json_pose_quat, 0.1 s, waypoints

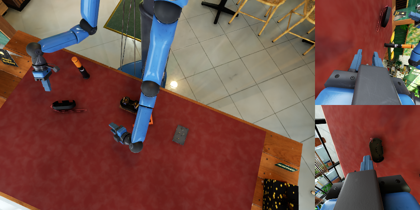R 631 -148 171, 47 38 -80, -60 -53 -60, 0. L 547 261 70, 3 -86 -51, -34 -49 80, 34. Base. Camera 574 540 1154, -28 -15 -95, -64 76 7
{"right": {"position": [0.631, -0.148, 0.171], "rotation": [0.284, -0.864, 0.391, -0.141], "gripper": 0.000}, "left": {"position": [0.547, 0.261, 0.070], "rotation": [0.483, 0.858, -0.142, 0.100], "gripper": 0.034}, "base": [0.000, 0.000, 0.000]}

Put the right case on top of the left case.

{"right": {"position": [0.633, -0.154, 0.168], "rotation": [0.286, -0.864, 0.393, -0.134]}, "left": {"position": [0.549, 0.255, 0.070], "rotation": [0.477, 0.862, -0.142, 0.098]}, "base": [0.024, -0.072, -0.110]}
